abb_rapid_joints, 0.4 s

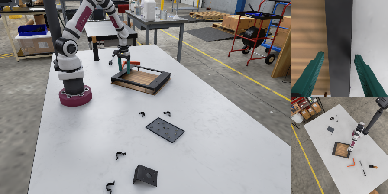R joints -31 37 112 -9 36 -16, 323 192 43, 0 0 -100, -60 80 0, 58. Camera 53 -998 575, 29 81 -52, 94 -33 1
MoveAbsJ [-30.7,37.2,111.8,-8.9,35.8,-15.7], vmax, fine, tool0;
g_MoveTo 57.6;

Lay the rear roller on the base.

MoveAbsJ [-33.8,33.5,109.9,-9.4,40.6,-18.5], vmax, fine, tool0;
g_MoveTo 44.6;
